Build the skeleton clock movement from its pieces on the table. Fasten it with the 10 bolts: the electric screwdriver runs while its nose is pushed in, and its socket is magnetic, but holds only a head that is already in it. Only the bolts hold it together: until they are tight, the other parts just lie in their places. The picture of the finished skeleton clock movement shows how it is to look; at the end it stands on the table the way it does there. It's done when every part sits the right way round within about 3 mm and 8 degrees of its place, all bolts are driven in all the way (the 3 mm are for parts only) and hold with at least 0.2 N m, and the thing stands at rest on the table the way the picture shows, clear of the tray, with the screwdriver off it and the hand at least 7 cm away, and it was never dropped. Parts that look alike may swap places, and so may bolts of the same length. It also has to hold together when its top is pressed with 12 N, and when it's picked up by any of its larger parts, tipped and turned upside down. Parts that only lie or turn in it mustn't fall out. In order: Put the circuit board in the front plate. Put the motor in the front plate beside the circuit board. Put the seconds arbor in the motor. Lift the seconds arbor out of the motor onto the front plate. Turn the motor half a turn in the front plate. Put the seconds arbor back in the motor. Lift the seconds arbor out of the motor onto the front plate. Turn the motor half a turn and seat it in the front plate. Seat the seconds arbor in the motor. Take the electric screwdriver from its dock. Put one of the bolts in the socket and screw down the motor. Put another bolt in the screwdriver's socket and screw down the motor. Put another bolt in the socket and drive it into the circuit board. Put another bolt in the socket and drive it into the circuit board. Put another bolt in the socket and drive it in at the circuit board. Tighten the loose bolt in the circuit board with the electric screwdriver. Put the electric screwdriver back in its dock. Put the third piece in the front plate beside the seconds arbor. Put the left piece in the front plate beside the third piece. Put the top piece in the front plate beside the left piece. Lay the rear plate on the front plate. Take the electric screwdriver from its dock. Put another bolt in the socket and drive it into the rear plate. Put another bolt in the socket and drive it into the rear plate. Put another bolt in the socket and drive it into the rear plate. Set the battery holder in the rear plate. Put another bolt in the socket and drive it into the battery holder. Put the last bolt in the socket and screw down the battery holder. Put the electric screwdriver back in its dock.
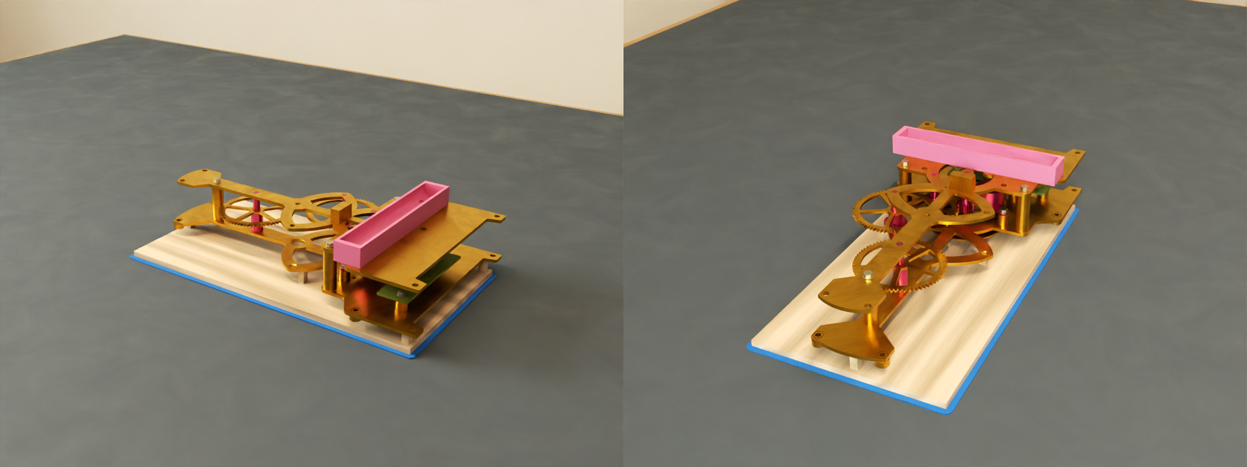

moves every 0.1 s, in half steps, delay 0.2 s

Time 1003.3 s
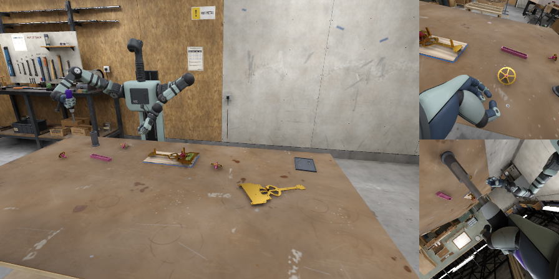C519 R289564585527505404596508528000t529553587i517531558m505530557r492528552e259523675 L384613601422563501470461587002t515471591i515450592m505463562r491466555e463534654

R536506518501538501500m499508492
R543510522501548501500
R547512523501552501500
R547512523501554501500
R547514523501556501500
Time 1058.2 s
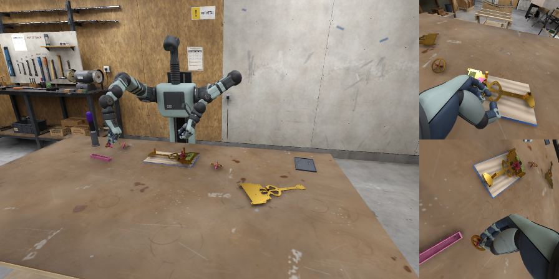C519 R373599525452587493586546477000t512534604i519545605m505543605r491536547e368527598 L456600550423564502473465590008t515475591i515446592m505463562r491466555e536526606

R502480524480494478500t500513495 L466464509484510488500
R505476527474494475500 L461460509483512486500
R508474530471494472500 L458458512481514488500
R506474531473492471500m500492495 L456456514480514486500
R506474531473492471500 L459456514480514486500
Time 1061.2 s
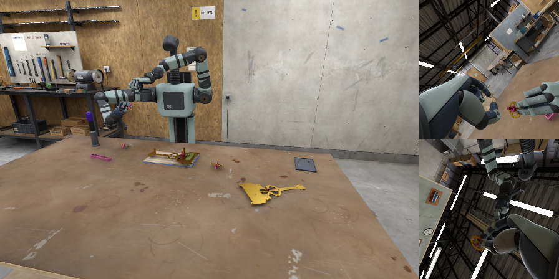C519 R388563561553479418545425548000t513534604i519545605m504542605r491536547e318565633 L396545563468585459543552574008t515475591i515446592m505463562r491466555e484494621

L501502501
hold
hold
hold
hold
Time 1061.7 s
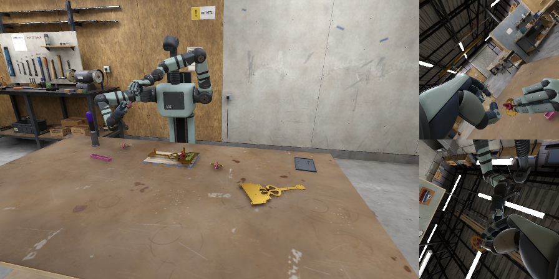C519 R388562562552474419542425551000t512534604i519545605m504542605r491536547e318567633 L396547563468585459543552574008t515475591i515446592m505463562r491466555e484496620

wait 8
Rm500493496
Rt500514494
hold
hold
hold
hold
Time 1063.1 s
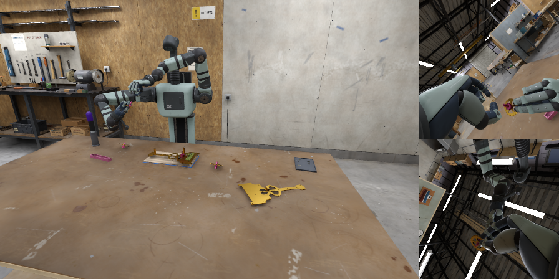C519 R388562562552474419542425551000t512534604i519545605m505542605r491536547e318567633 L395547562468585459543552574008t515475591i515446592m505463562r491466555e484496620

Rt500513495
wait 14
L501502501500502500500
L497514494503504503500
L494526489506504503500
L491528489
L491524495501502501500
L494512500
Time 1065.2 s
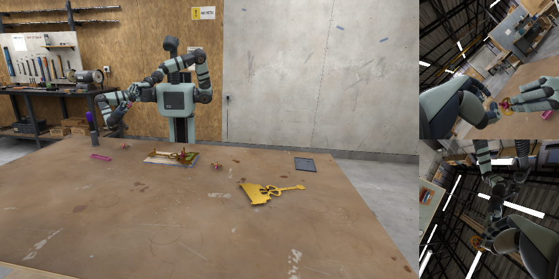C519 R388562561552475419542425551000t512534604i519545605m505542605r491536547e318567633 L394552560466586462545550574008t515475591i515446592m505463562r491466555e483498616

hold
hold
hold
hold
hold
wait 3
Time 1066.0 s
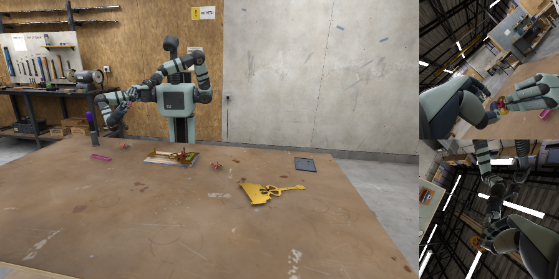C519 R388562562552474419542425551000t512534604i519545605m505542605r491536547e318567633 L393553560465586462545550574008t515475591i515446592m505463562r491466555e483499615

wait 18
L503500500
L501508496500498500500
L497516492
L497518492
L497514494
Rm500493497 L499508499501500501500
L501502501
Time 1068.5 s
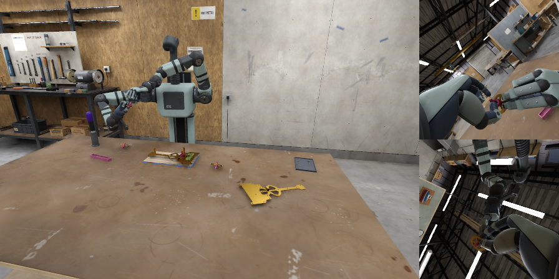C519 R388562561552474419542425551000t512534604i519545605m505542605r491536547e318567633 L392557558466586462544550574008t515475591i515446592m505463562r491466555e480500613

L503500503500500500500
hold
hold
hold
hold
Rm498492496
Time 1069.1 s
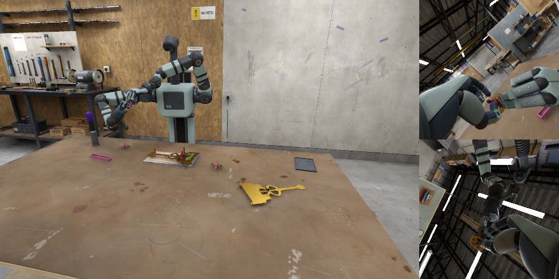C519 R388562562552474419542425551000t513534604i519545605m507543605r491536547e318567633 L392558558466586463544550575008t515475591i515446592m505463562r491466555e480501613

hold
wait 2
Rm498492495
hold
hold
Rt501514495
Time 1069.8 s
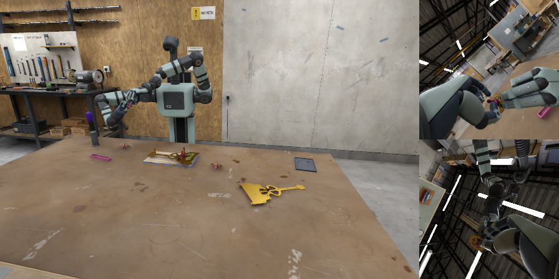C519 R388562562552474419542425551000t512534604i519545605m505542605r491536547e318567633 L392558558466586463544550575008t515475591i515446592m505463562r491466555e480501613

hold
hold
hold
L504498501
L506500500
L506500500
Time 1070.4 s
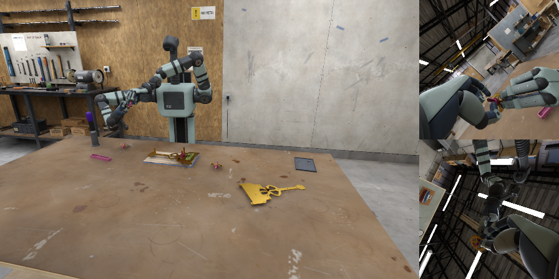C519 R388562562552474419542425551000t512534604i519545605m504542605r491536547e318567633 L392558558466586463544550575008t515475591i515446592m505463562r491466555e480501613

hold
Rt500514494
hold
hold
hold
hold
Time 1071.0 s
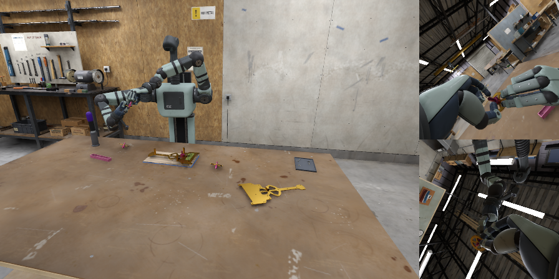C519 R388562562552474419542425551000t512534604i519545605m504542605r491536547e318567633 L392558558466586463544550575008t515475591i515446592m505463562r491466555e481501613

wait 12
L501498501
L500496500
hold
hold
hold
hold
hold
hold
hold
Rt500513495
hold
hold
hold
hold
hold
hold
hold
hold
hold
hold
hold
Ri499494498 Lt500497500i501503500
Lt500495500i501505500
Li501505500
Li500505500
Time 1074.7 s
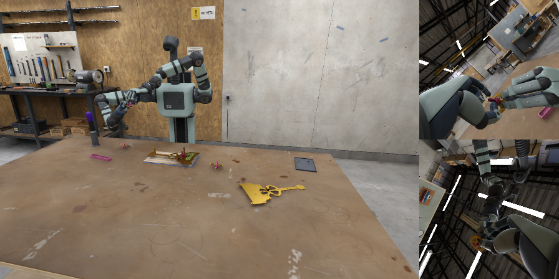C519 R388562562552474419542425551000t512534604i520545605m504542605r491536547e318567633 L392558557466586463544550575006t515474591i515447592m505463562r491466555e480501613

Lt500498500i500505500
Lt500498500i501505500
Lt500502500
Lt500499498i500502498
Lt500497497i500503497m500500497r500500497
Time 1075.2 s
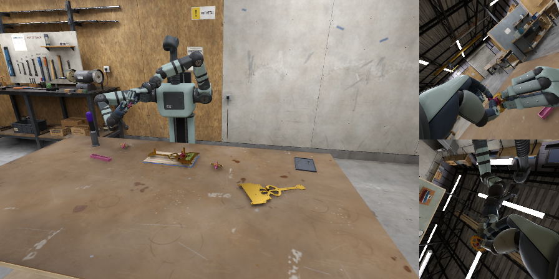C519 R388562562552474419542425551000t512534604i520545605m504542605r491536547e318567633 L392558557466586463544550575000t515471591i516454593m505463562r491466555e480501613

Li500502498
Lt501495499i501503499
Lm500500497r500500498
Lr500500498
Li500504498m500500497r500500498
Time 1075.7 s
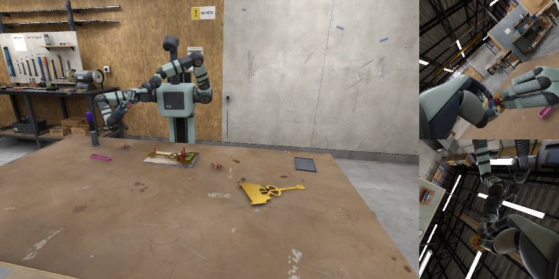C519 R388562562552474419542425551000t512534604i520545605m504542605r491536547e318567633 L392558557466586463544550575000t515470590i516455592m506463559r491466552e480501613

Lm500500497r500499498
hold
Rt499514494 Lm500499498r500499498
hold
Lr500499499
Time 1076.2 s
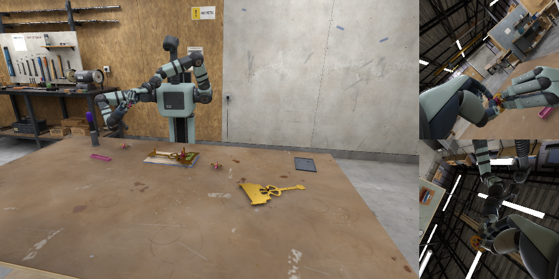C519 R388562562552474419542425551000t512534604i520545605m504542605r491536547e318567633 L392558557466586463544550575000t515469590i516455592m506463554r491465549e480501613

hold
hold
Rt500513495
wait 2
Ri498493497m500493496
Rt500510496i499495498m500495497
Rt500503499i500499499m500498499
Rt500499500i501501500m500501500
Ri500501500
Ri500501500m500501500
Rt500499500i500501500m500501500
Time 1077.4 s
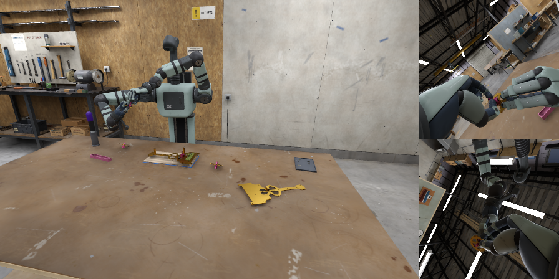C519 R388562562552474419542425551000t512532604i520546605m504543605r491536547e318567633 L392558557466586463544550575000t515469591i516455592m506462554r491464548e480501613

Rt500497500i500504500m500503500
Rt500493500i500506500m500507500r500499503
Rt500495500m501507500r500498505
Rr500498506
Rt501499500r500499505
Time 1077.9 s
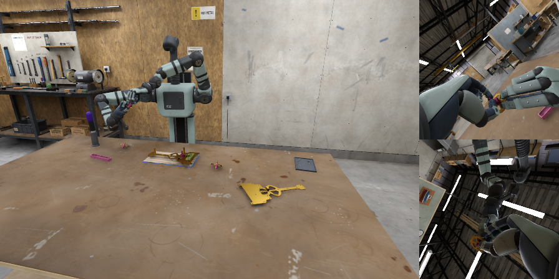C519 R388562562552474419542425551011t512527604i520552605m504550605r491535549e318567633 L392558557466586463544550575000t515469591i516455592m506462554r491464548e480501613

Rm500501500
Rm500501500r500500502
hold
Rr500500501
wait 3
R497500509
R490502519
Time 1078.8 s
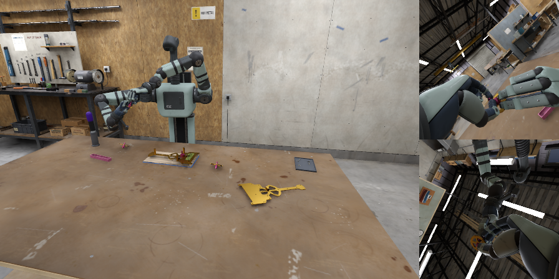C519 R388562562552474419542425551014t513526604i520553605m505553605r491534555e318567633 L392558557466586463544550575000t515469591i516455592m506462554r491464548e480501613

R484506531
R480510541
R480508539
R485506530
R495504517
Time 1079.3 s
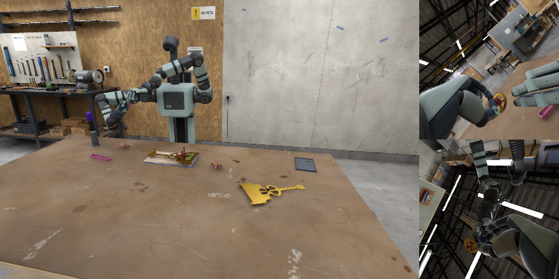C519 R383564569552474419542425551014t513526604i520553605m505553605r491534555e315567640 L392558557466586463544550575000t515469591i516455592m506462554r491464548e480501613

hold
hold
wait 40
Lt500497498
hold
hold
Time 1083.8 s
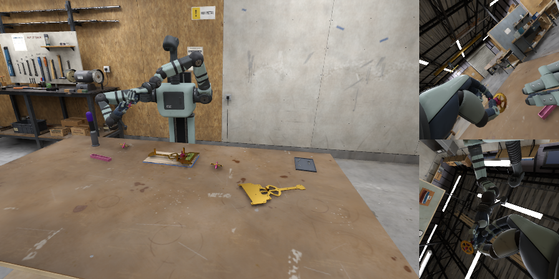C519 R382565571552474419542425551014t513526604i520553605m505553605r491534555e315567642 L392558557466586463544550575000t515469590i516455592m506462554r491464548e480501613

hold
hold
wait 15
Lt501496499
hold
hold
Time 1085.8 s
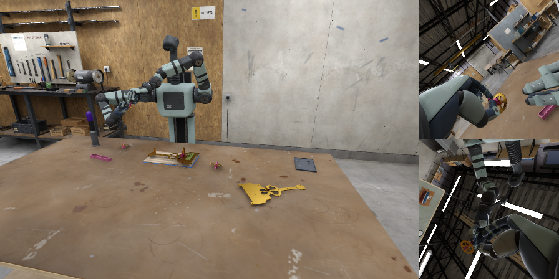C519 R382565571552474419542425551014t513526604i520553605m505553605r491534555e315567642 L392558557466586463544550575000t515470590i516455592m506462554r491464548e480501613

hold
hold
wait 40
R506502500503500500500 L510498498500506497500
R513506496507502501500 L521500495500512494500
R522512488514504500500 L539502491500522492500
